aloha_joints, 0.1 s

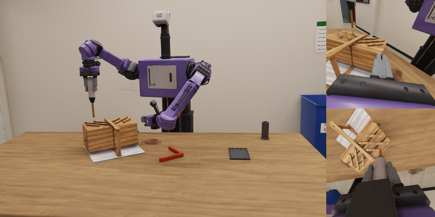R joints 138 39 49 88 -23 -104 52, 535 -244 1092, 0 0 -100, 26 -97 0, 36. L joints 98 18 35 59 65 -111 88, 514 59 937, -50 -85 -15, -87 50 0, 2. Torso joints 729. Base. Camera 1859 765 1324, -89 -39 -21, -40 92 -4
[1.705, 0.317, 0.605, 1.023, 1.133, -1.930, 1.530, 0.02, 2.403, 0.689, 0.856, 1.544, -0.393, -1.809, 0.910, 0.38, 0.729, 0.000, 0.000, 0.000]

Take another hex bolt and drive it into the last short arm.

[1.707, 0.318, 0.605, 1.026, 1.133, -1.928, 1.528, 0.00, 2.408, 0.702, 0.852, 1.572, -0.407, -1.795, 0.914, 0.01, 0.730, 0.000, 0.000, 0.000]
